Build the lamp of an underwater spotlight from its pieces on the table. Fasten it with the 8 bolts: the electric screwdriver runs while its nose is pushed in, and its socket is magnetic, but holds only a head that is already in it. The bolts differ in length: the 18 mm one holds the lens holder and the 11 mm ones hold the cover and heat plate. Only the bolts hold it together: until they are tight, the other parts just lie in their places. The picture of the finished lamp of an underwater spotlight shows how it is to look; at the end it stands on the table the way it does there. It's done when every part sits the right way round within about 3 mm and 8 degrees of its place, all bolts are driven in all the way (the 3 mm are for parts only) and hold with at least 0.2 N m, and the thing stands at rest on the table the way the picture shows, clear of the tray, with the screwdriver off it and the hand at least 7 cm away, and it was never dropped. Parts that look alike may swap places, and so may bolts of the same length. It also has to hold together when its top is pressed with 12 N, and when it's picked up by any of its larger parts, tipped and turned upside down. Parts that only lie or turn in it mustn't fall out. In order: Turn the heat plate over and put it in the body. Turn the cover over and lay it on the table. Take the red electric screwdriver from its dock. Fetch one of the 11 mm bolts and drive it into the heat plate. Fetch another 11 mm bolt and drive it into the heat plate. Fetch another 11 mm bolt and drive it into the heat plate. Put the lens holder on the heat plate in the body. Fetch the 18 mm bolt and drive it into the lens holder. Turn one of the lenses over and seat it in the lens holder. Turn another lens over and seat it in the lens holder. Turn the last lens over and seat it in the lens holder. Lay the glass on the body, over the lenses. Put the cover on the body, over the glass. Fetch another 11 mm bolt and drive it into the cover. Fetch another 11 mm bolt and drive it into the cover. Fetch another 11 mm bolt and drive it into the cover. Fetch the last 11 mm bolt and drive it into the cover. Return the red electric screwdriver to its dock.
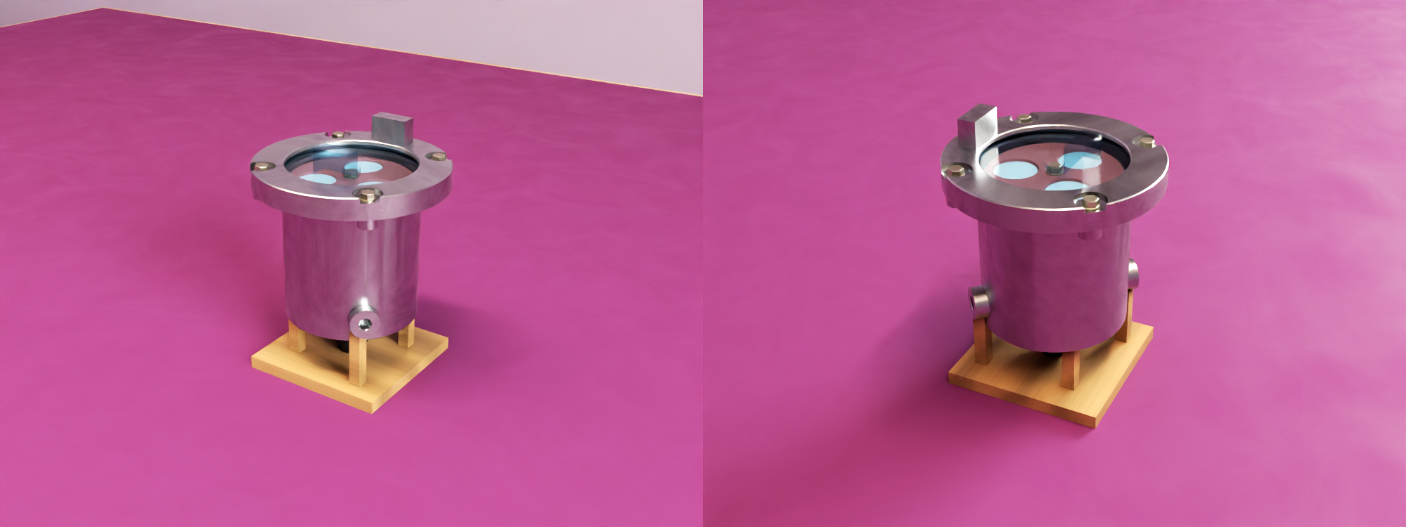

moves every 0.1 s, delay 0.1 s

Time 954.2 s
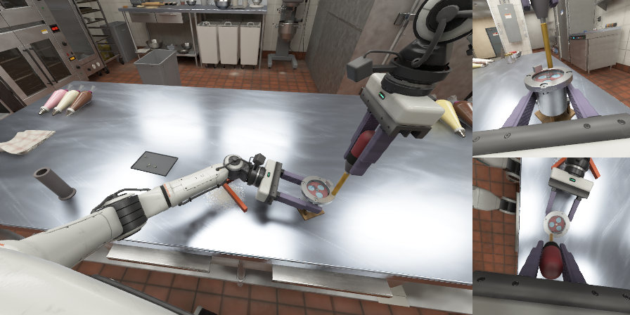C544 R563573321499600501515499599036e607515262 L559613325593517466466499406066e435592302 E518545

R500506500
hold
R500507500
hold
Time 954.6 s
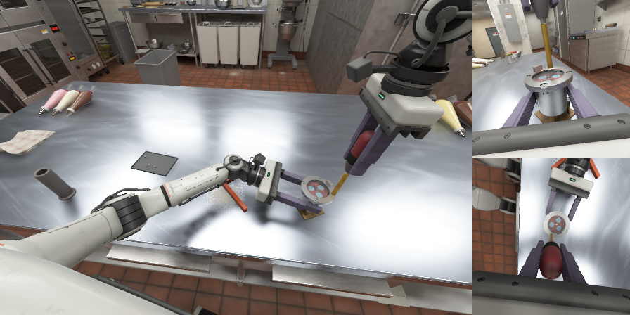C544 R563573321499600501515499599036e607515262 L559613325593517466466499406066e435592302 E518545

R500506500
hold
hold
hold
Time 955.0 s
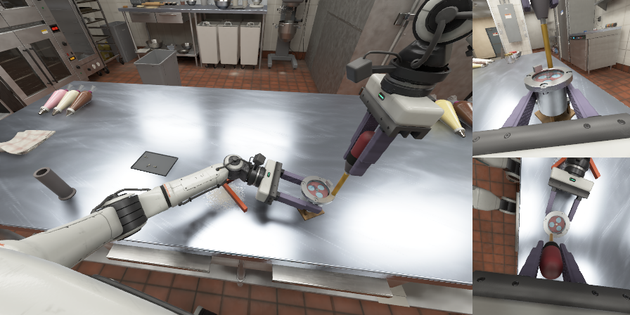C544 R563573321499600501515499599036e607515262 L559613325593517466466499406066e435592302 E518545

R500506500
hold
hold
hold
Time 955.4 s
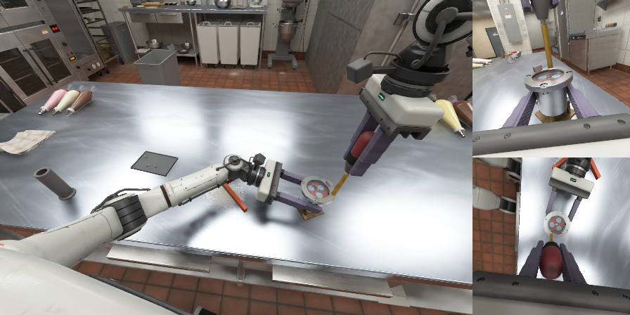C544 R563574321499600502514499599036e607515262 L559613325593517466466499406066e435592302 E518545

hold
hold
hold
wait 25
Re501559514
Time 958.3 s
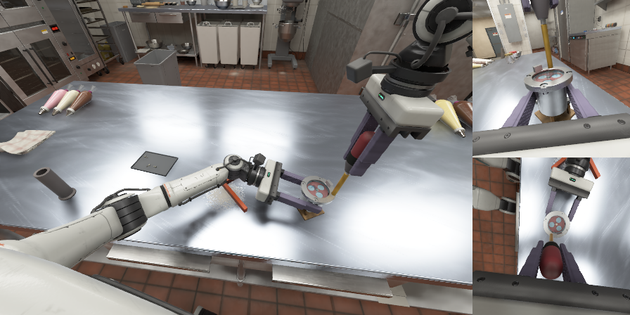C544 R563574321499600501515499599036e607515262 L559613325593517466466499406066e435592302 E518545

hold
R502507500
hold
hold
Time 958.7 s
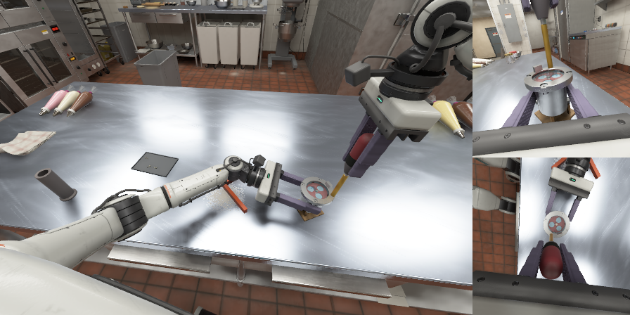C544 R563575321499600501515499599036e607531266 L559614325593517466466499406066e435592302 E518545

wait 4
L500500500
R500502500500498500500 L500502500
R500499501500496500500e501494499 L500505500
R500498501500496500500 L500508500e502502498
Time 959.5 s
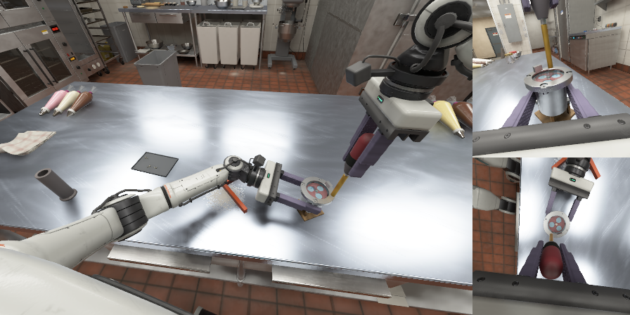C544 R564574321499600502514499599036e607530266 L559614325593517466466499406066e435592302 E518545

R500497500e501492498 L500511499
R500495500500499500500
R500493500e501488497
R500495500
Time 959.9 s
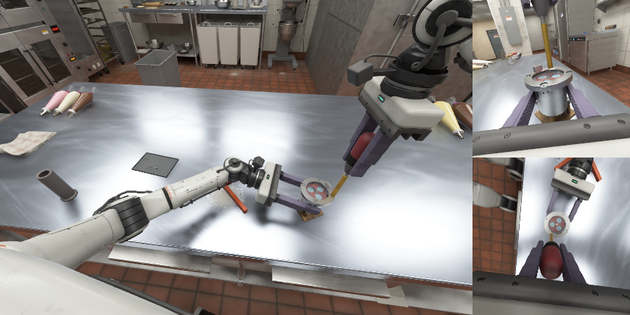C544 R564574321499600502510498599036e607528265 L559615325593515466466499406066e436593301 E518545

R501495501e500490498
R501496501
hold
hold
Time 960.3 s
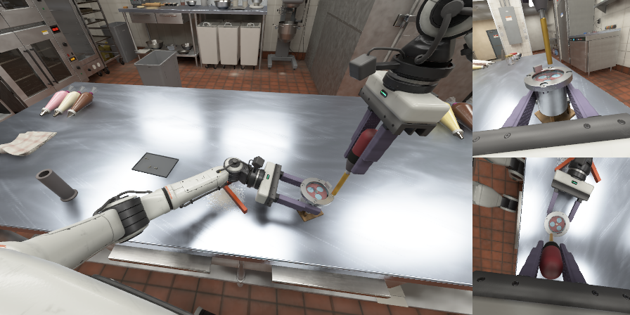C544 R563572321499600501510499599036e607524265 L559615325593515466466499406066e436593301 E518545

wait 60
R500499500 L500511499500500502520
R500493500e499491498 L500506499
R499487501500501500500e497483497 L500502499
R491487504500504500500 L500501499
